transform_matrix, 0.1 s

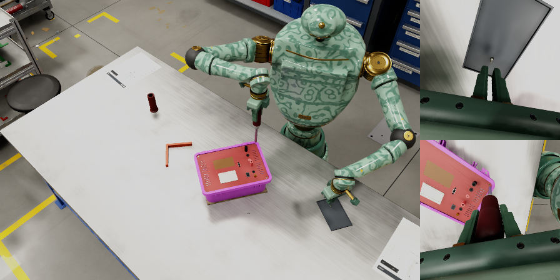R 333 -189 309, 0 0 -100, -97 24 0, 35. L 491 185 45, -9 -8 -99, 67 -74 -1, 9. Base. Camera 1463 47 1521, -60 -24 -76, -31 95 -6
right matrix: -0.237 -0.971 0.000 0.333 -0.971 0.237 -0.002 -0.189 0.002 0.000 -1.000 0.309; gripper: 0.035
left matrix: 0.736 0.670 -0.095 0.491 0.666 -0.742 -0.078 0.185 -0.123 -0.006 -0.992 0.045; gripper: 0.009
base: 0.000 0.000 0.000

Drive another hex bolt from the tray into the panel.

right matrix: -0.237 -0.971 0.000 0.333 -0.971 0.237 -0.002 -0.189 0.002 0.000 -1.000 0.310; gripper: 0.022
left matrix: 0.737 0.670 -0.092 0.491 0.665 -0.742 -0.078 0.184 -0.120 -0.004 -0.993 0.042
